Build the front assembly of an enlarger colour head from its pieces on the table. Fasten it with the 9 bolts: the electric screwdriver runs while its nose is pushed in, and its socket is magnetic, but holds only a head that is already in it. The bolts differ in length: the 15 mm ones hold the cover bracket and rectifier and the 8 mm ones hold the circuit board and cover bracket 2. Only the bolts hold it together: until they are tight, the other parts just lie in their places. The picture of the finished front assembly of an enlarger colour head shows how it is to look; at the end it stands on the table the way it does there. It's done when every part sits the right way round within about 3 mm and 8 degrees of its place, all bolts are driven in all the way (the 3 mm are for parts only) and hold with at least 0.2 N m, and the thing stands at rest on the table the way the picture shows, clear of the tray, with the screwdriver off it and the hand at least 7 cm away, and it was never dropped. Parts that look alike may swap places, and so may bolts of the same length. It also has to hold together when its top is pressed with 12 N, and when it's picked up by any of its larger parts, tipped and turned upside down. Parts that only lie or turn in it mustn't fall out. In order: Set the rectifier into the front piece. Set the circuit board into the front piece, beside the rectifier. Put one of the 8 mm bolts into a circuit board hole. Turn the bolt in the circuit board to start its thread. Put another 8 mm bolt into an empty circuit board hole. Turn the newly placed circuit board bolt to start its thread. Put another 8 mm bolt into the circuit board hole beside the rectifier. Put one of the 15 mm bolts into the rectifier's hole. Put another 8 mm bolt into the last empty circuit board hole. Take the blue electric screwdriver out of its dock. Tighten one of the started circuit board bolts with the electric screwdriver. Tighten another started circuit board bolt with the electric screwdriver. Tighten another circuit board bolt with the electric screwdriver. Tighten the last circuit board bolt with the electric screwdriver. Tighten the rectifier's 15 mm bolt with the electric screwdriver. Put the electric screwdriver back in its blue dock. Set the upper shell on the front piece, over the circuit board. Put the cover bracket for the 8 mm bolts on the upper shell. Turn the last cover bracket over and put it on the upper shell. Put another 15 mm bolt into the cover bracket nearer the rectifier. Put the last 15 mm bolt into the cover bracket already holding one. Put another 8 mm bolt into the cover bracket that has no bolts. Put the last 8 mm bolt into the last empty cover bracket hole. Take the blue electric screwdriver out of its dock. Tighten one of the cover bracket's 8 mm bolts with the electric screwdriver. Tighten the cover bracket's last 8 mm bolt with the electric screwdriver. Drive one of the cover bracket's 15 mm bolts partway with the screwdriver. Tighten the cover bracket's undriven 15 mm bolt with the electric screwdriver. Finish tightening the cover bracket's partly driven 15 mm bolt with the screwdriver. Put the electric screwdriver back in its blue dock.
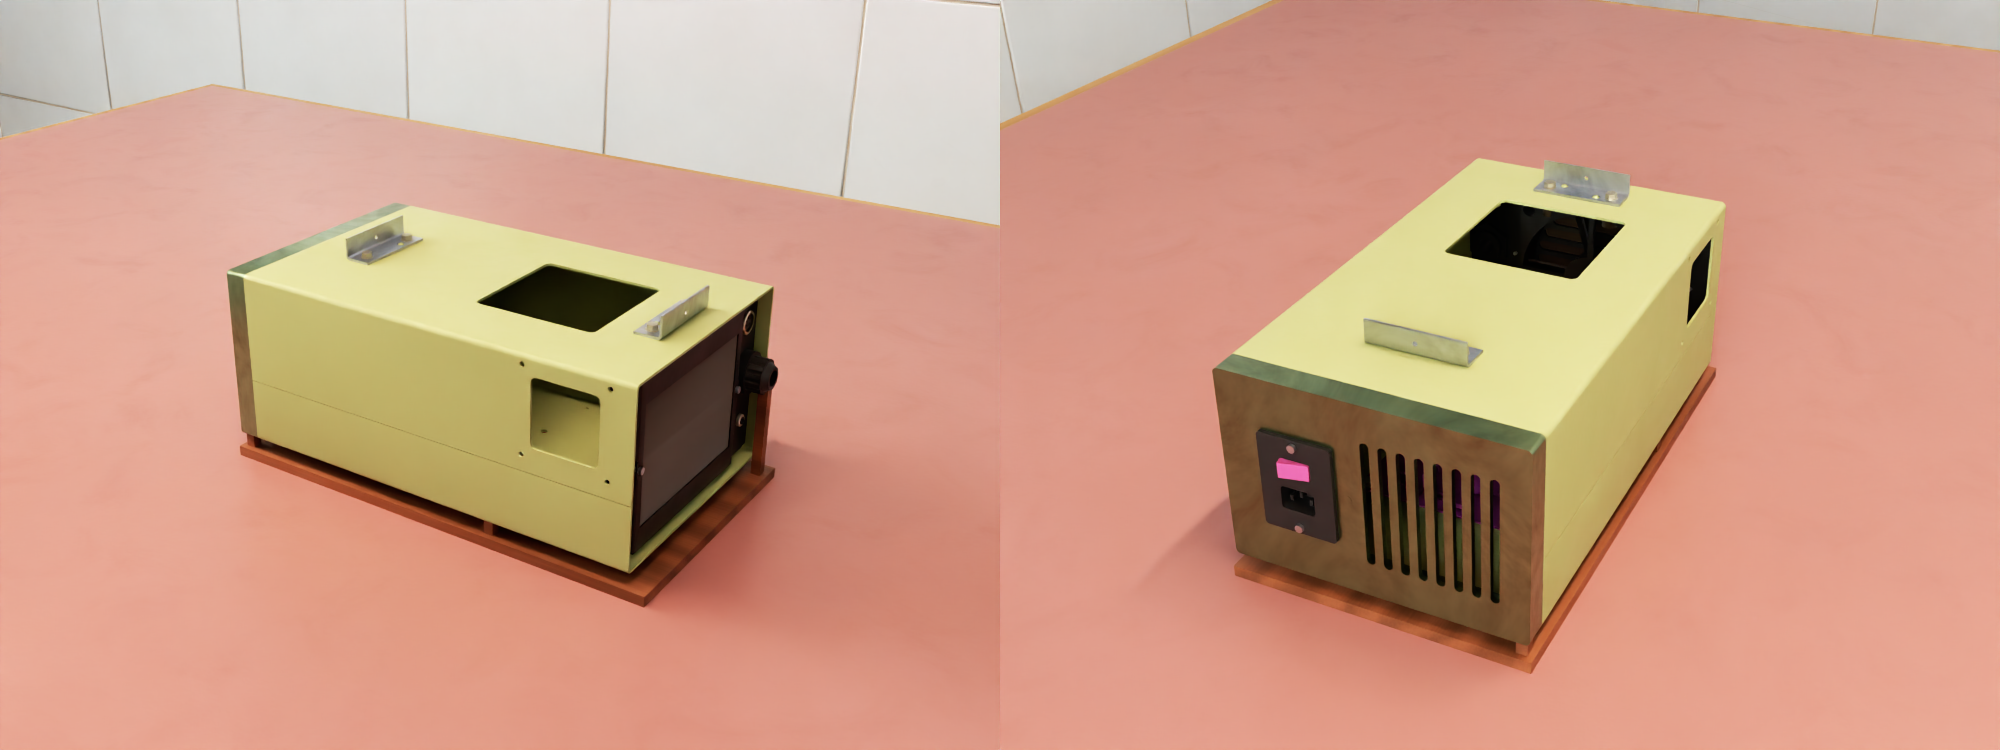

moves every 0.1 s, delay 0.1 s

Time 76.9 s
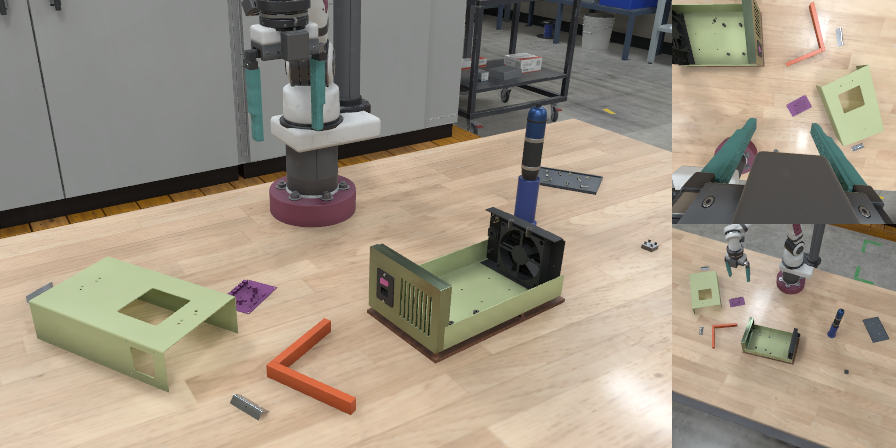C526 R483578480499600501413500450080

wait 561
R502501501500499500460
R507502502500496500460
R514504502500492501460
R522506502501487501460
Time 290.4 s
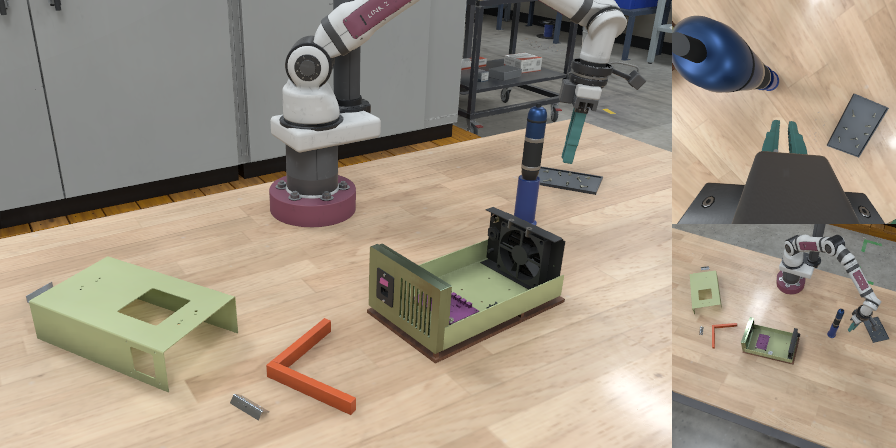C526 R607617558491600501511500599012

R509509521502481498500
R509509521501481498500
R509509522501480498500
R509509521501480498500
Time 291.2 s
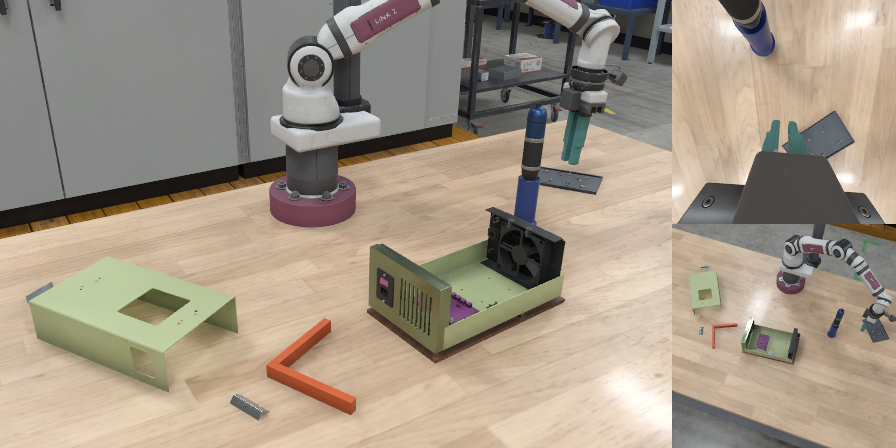C526 R614624574495600500457498590012

R509508521501480498500
R509507521502480498500
R508508521502480498500
R507508521501481498500
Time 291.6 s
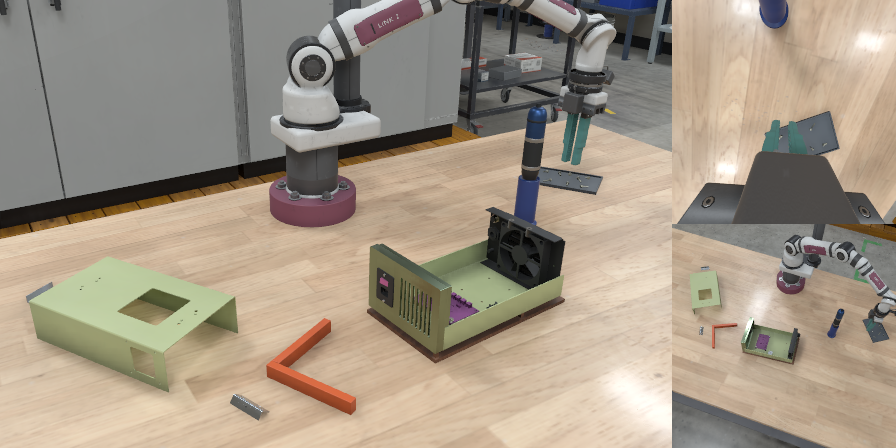C526 R617627583497600500433498574012

R507509521501481498500
R508511521501481498500
R507516518501484498500
R505521513501488498500
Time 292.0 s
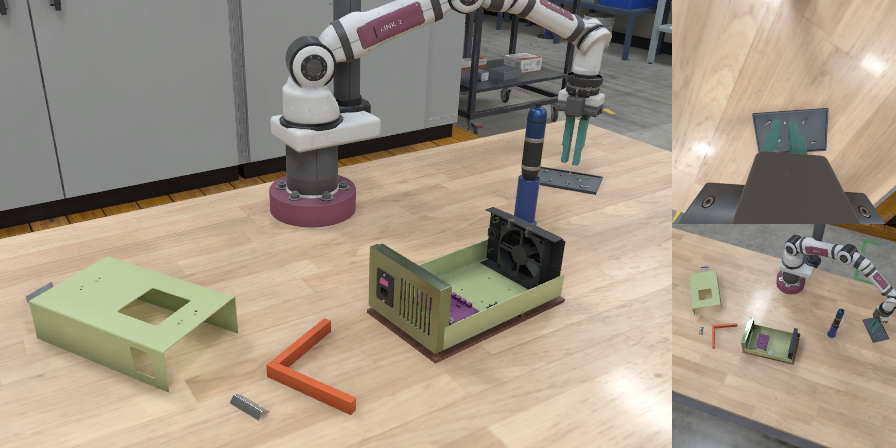C526 R620632591499600501416499554012

R502522507501493499500
R501518502
R500511500500499500500
hold
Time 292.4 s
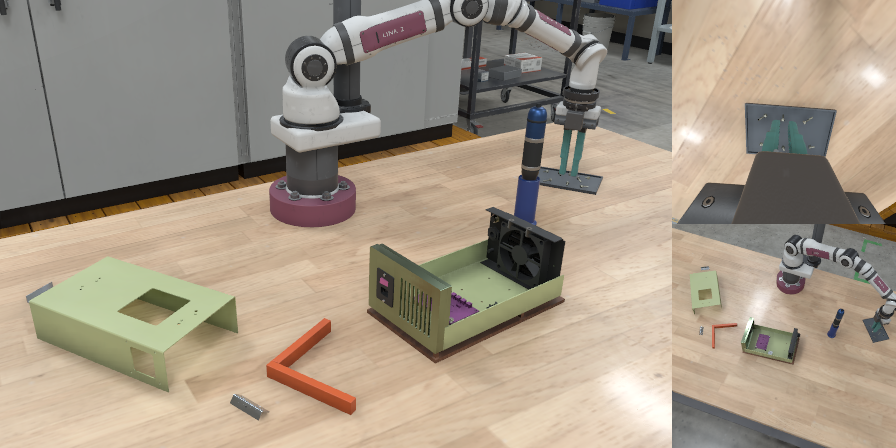C526 R621640594500600502411499546012

hold
hold
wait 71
R500501500
R501505499
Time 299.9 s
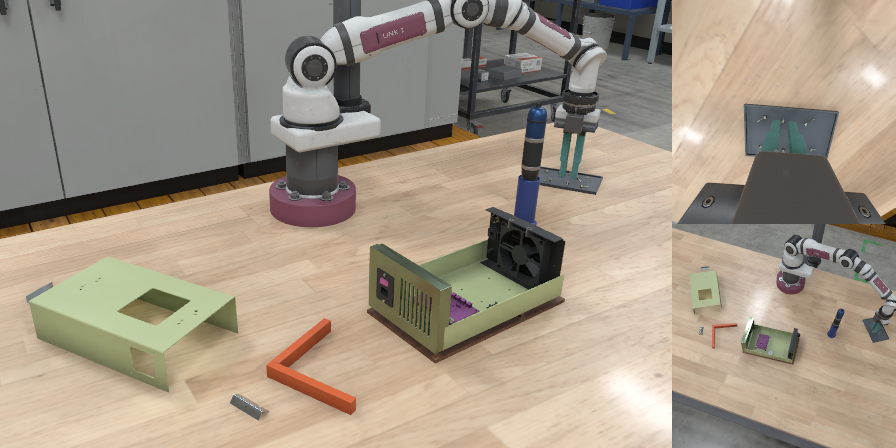C526 R621640594500600501411499546012

R501508499
R501509499
R501508499500500499488
hold
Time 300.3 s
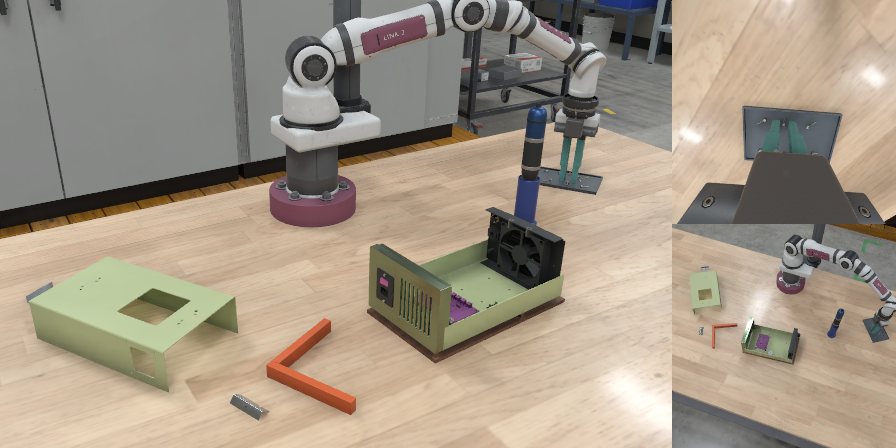C526 R621643593500600501411499546012

R500502500
hold
hold
hold
hold
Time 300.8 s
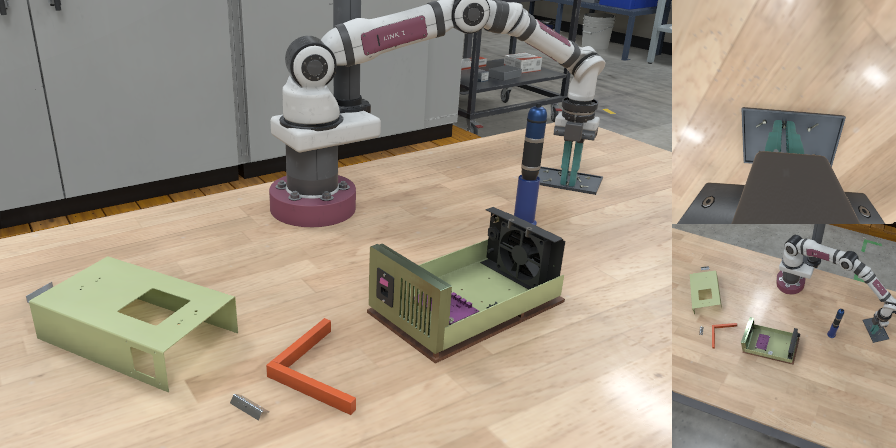C526 R621644593501600501411500546006

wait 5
R500499500
R500496500500498500500
R501492500500495500500
R501493499500490500500
R501496499500485501500
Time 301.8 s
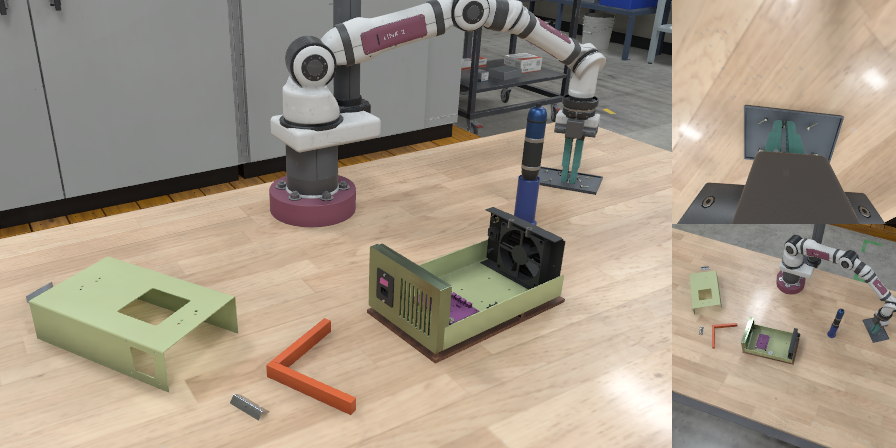C526 R621642593501600501408500539006

R501499499500482501500
R501499500500482500500
R501500499500482500500
R501500499500482500500
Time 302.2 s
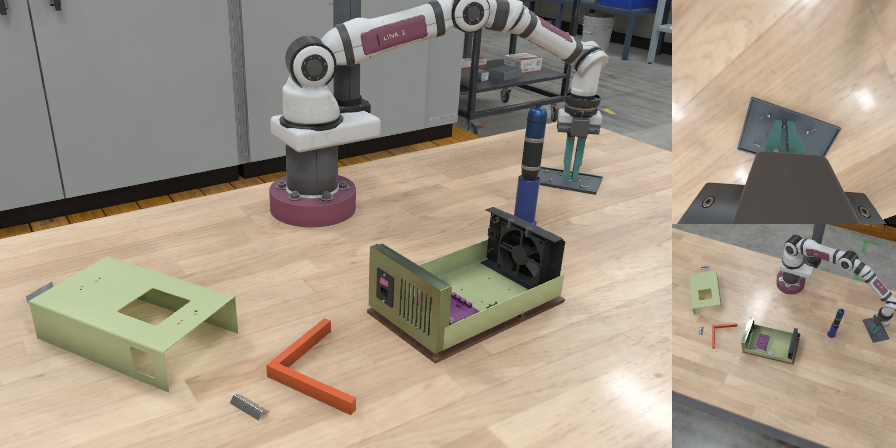C526 R622641592500600502401499515006

R501500500500481500500
R501500500500481500500
R501500500500482500500
R501500500500482500500
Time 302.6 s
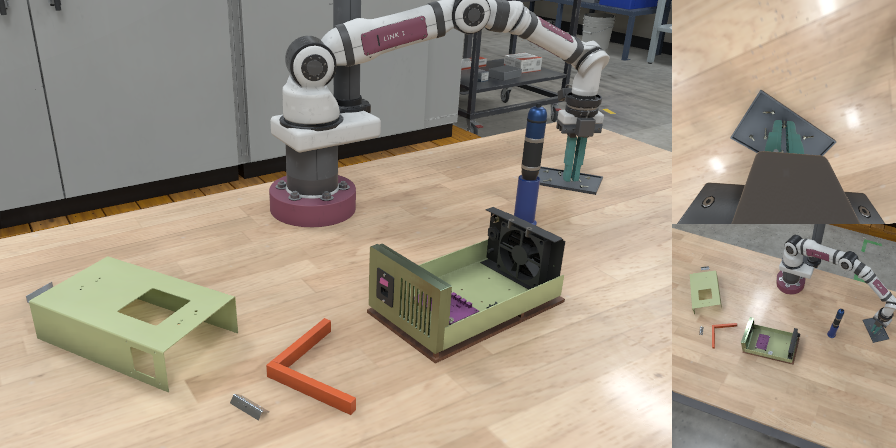C526 R623641592499600502401499488006

R501500500500482500500
R501500500500482500500
R501500499500482500500
R501499500500482500500
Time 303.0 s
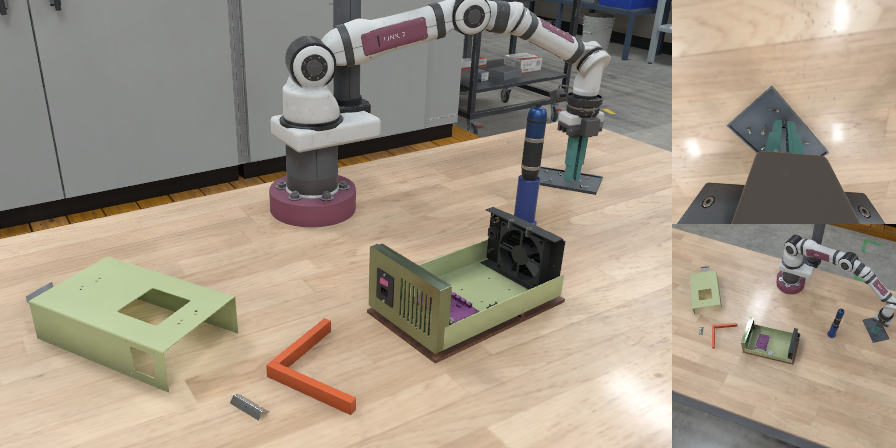C526 R623641592499600501407500463006

R501499500500482500500
R501500500500482500500
R501502500500482500500
R501504500500484500500
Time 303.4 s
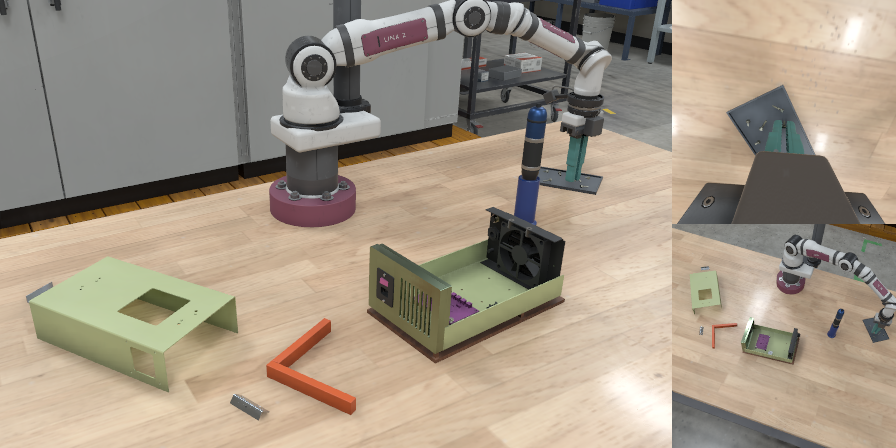C526 R624641592499600501420500440006

R501507500500490500500
R500508500500496500514
R500505500500499500506
hold
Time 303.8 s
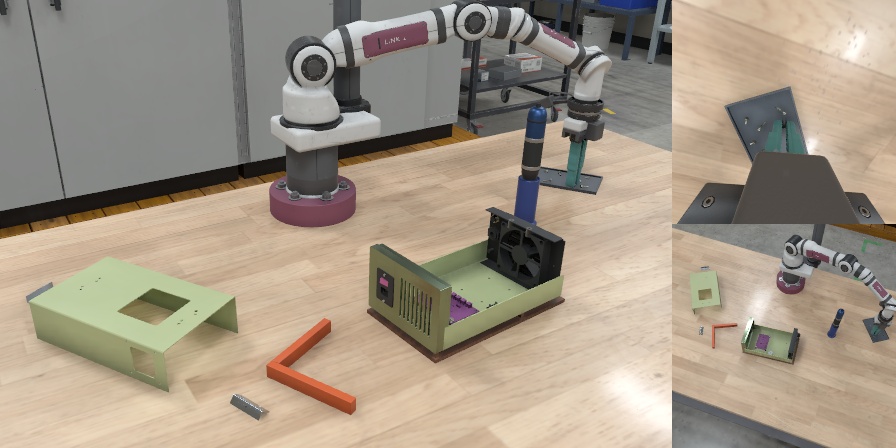C526 R624644592498600501426499433013

hold
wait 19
R500499500
R500495500501502499500
R500491501503505499505
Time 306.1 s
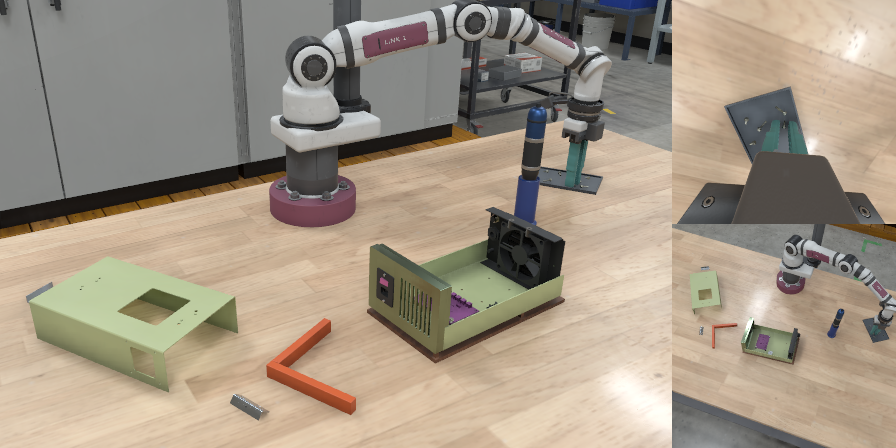C526 R624643592499600502425500434012

R500492502506509499500
R500495503508513498500
R500498502509516498500
R501498502509517498500
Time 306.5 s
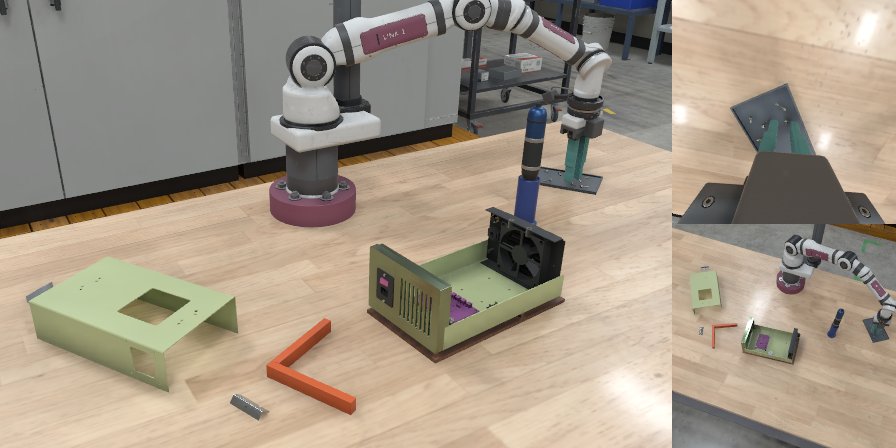C526 R624641593503599511415508448017

R500499502508517498500
R500500502508517498500
R501500502508517498500
R501501502507517498500
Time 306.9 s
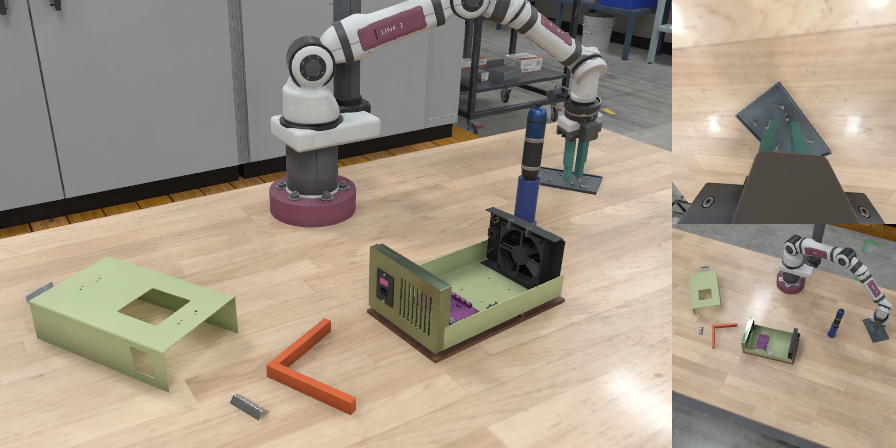C526 R624641594509597521405515471017

R501500502507517497500
R501500502507517497500
R501499502507517498500
R501499502506517498500
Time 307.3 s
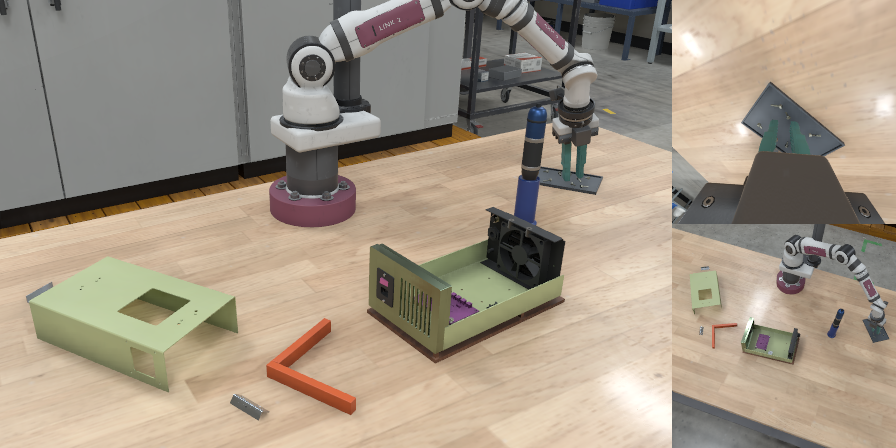C526 R624641595519594527402520497017

R501499501505517498500
R501500501505518497500
R501500501505518497500
R501500501505518497500
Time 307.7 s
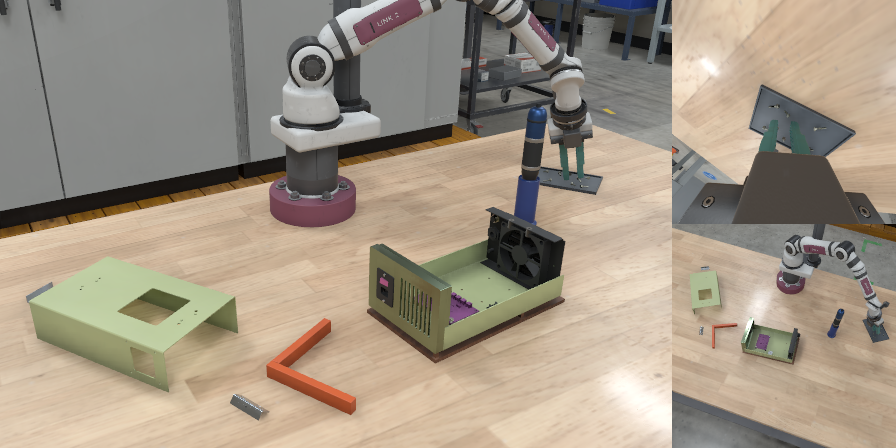C526 R625641595529592528406523523017

R501500501505517497500
R501501500504517497500
R501501500504518497500
R501500500504518497500
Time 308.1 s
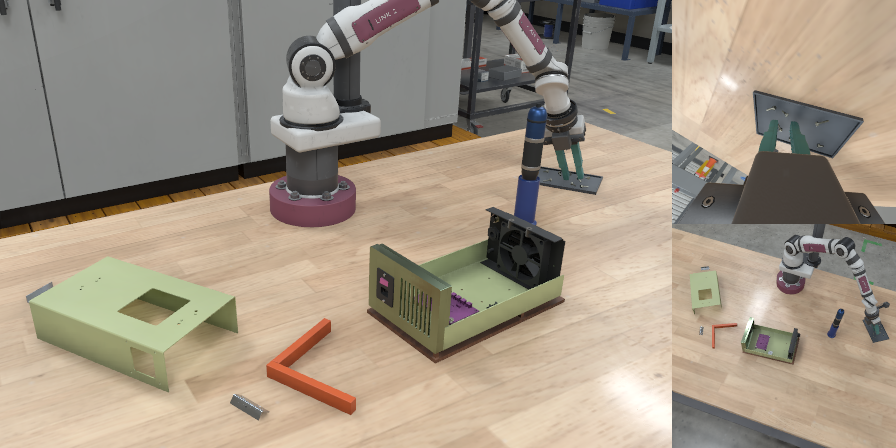C526 R625641596540588525416525547017

R501499500503518496500
R501500500502518496500
R501501499502518496500
R500501498502518495500
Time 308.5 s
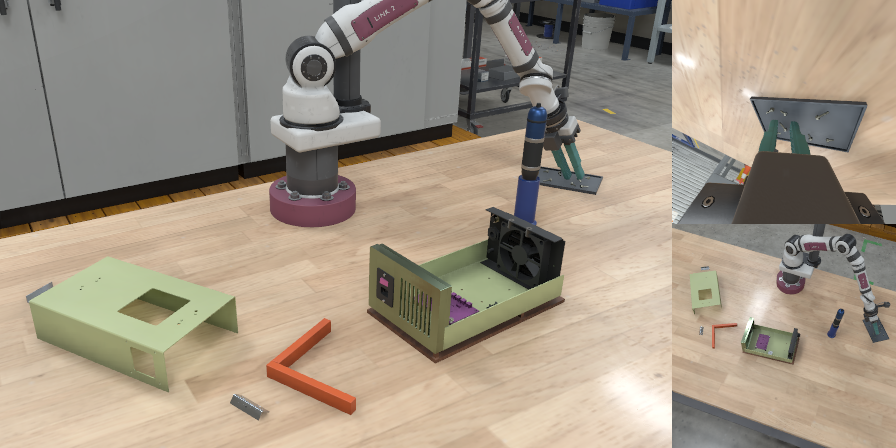C526 R625641596550585516432527568017

R500500499502518494500
R500500499502518494500
R500500499502518494500
R500500499501518493500
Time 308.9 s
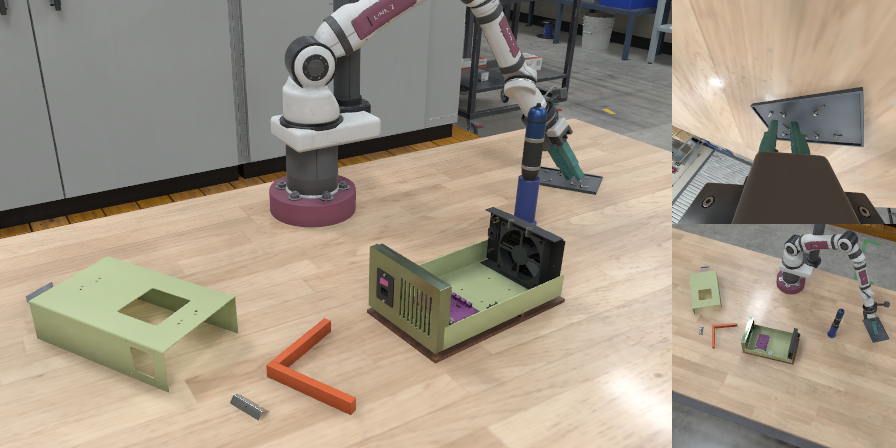C526 R626641595559580505454529584017

R500500498500518493500
R500500498500518493500
R500500498501518492500
R500499498501517491500
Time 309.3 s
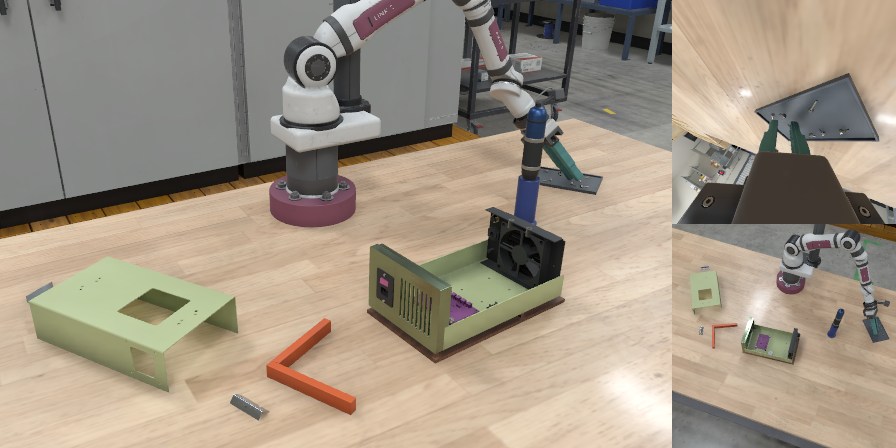C526 R626641594567574489480532593017

R500499498501517491500
R500499498500517491500
R500499498500517491500
R499500498501517490500
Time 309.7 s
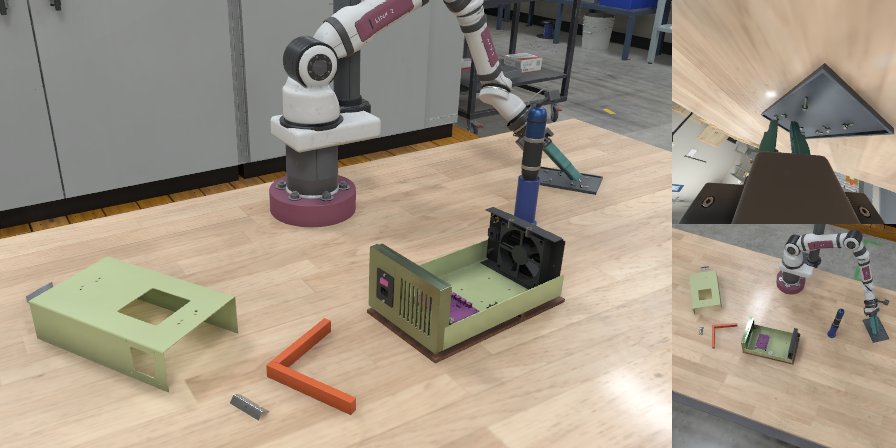C526 R626641594571565473507532595017

R499499499501517490500
R499499499501516490500
R499499498501516489500
R499499498502516489500
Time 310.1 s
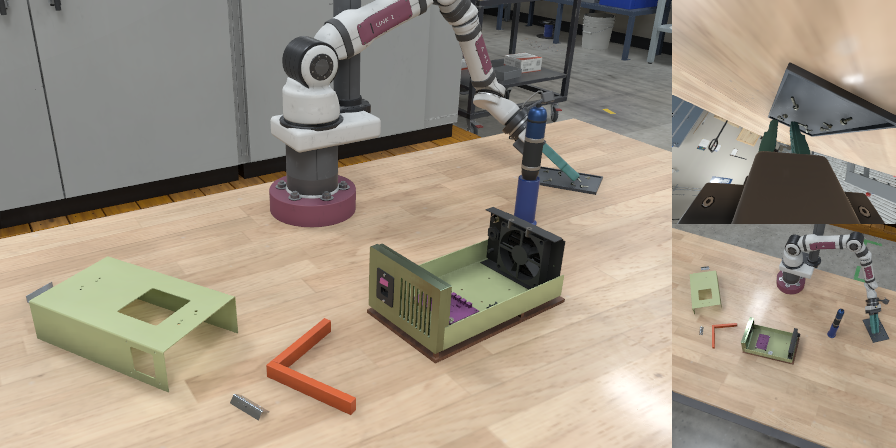C526 R626641593572555457533527590017

R499498498503516489500
R499499499503515489500
R499499499503515488500
R498499499503515489500
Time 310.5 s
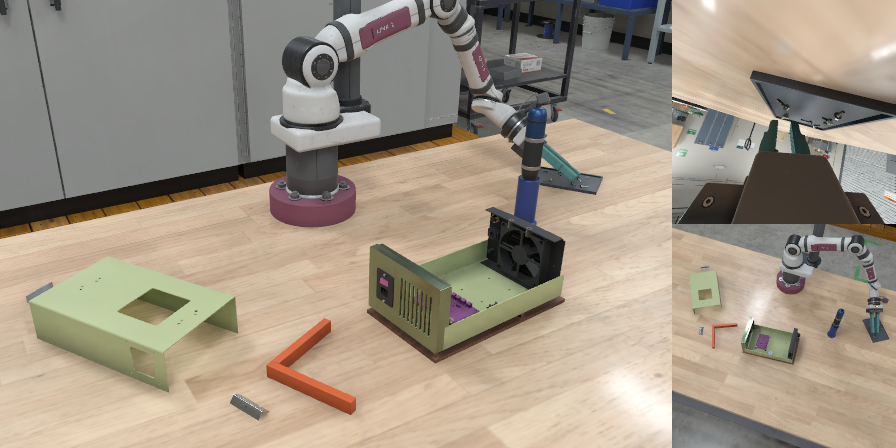C526 R625640592569546444556516581017

R498499498504515489500
R498500498504514490500
R499500499503511491500
R499499500502507494500
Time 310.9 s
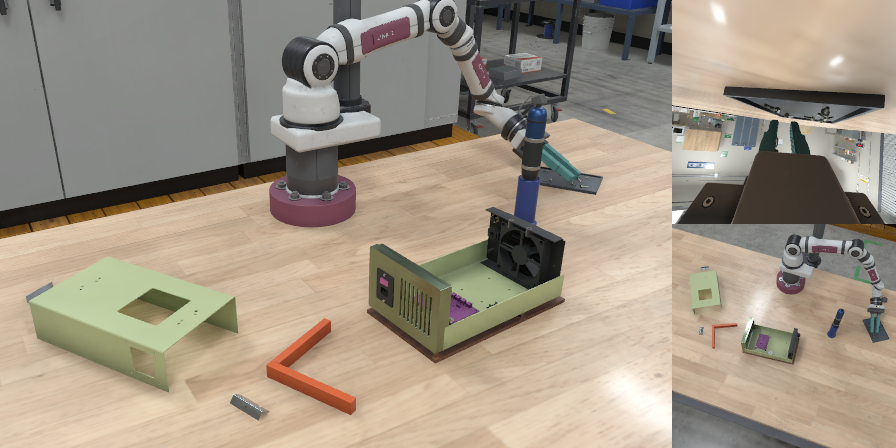C526 R625640592563540433572503569017

R500499500501503497500
hold
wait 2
R500500500
hold
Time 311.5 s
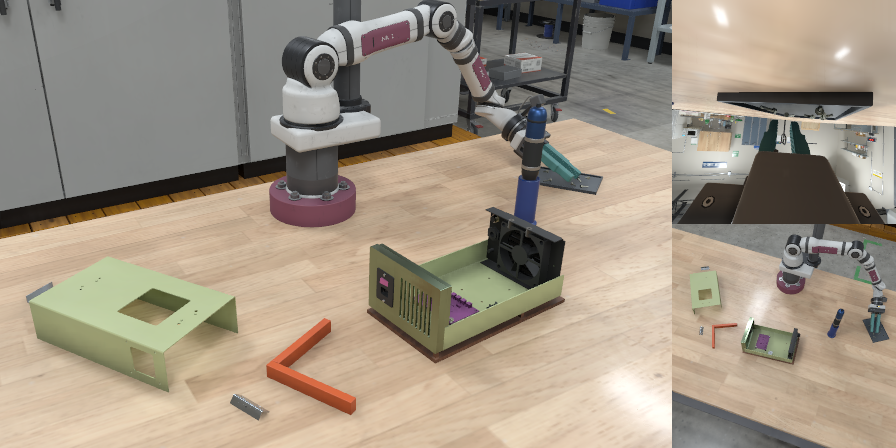C526 R625640592562539432574501567017

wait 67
R500501500
R500502500
R500505501
R500507502
R500507502
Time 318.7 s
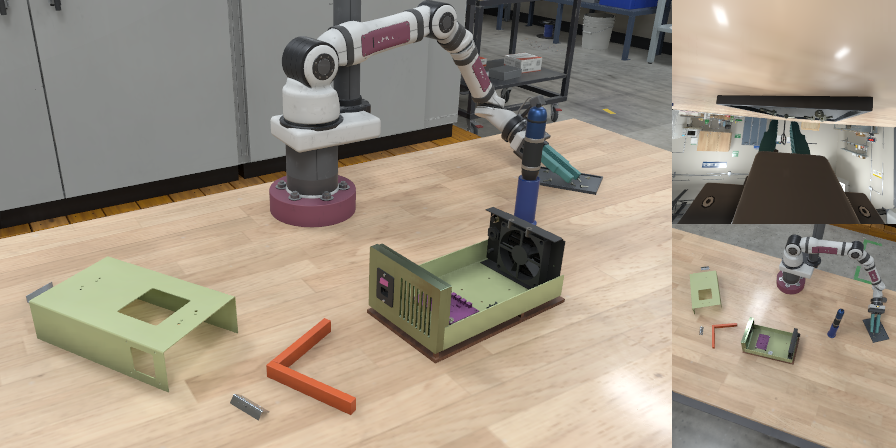C526 R625641592562539432574501567017

R500506501
hold
R500502500
hold
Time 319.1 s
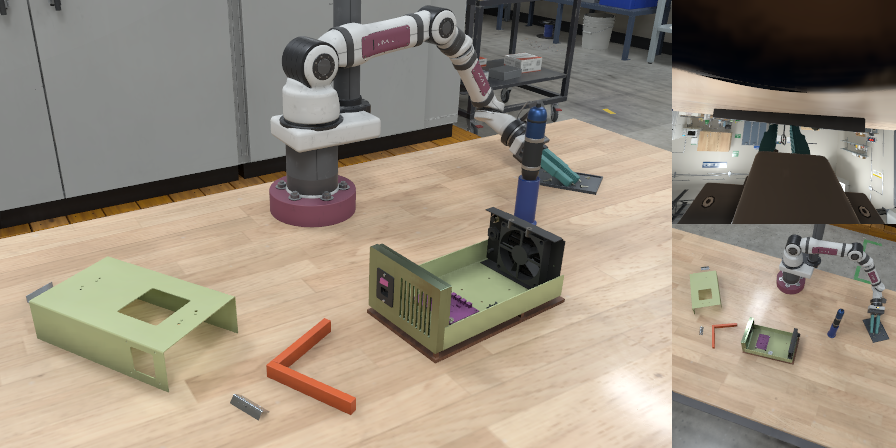C526 R625643592562539432574500567017

hold
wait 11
R499502500501500500483
hold
R500502500500500501500
